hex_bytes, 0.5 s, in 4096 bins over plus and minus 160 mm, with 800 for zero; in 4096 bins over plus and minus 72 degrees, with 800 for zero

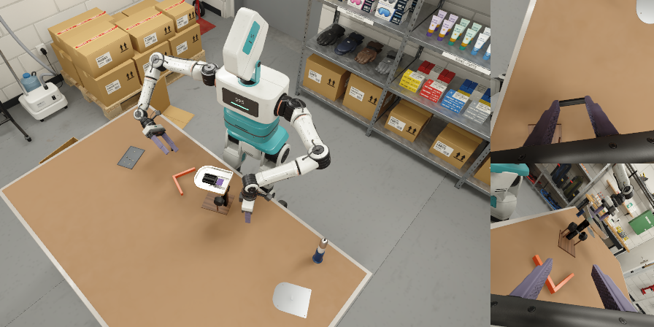R -390 1460 1222, 66 36 -66, -35 -63 -70, 82. L 19 1469 840, -1 100 0, -19 -1 -98, 53. Base. Camera 1615, 0 79 61, 100 0 0

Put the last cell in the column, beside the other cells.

70044C5BCAD454C7535C04DF66D3DA808805BCCA9B800800800
